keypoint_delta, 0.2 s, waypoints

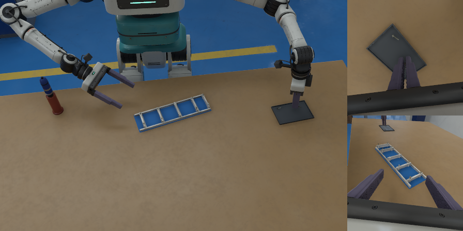R -250 1067 957, 85 42 -32, -35 0 -94, 109. L 445 1123 927, 11 99 -4, 34 0 94, 6. Base. Camera 1920, -4 78 62, 100 5 0

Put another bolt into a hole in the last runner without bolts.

L483494504482501489487499500 B500500500
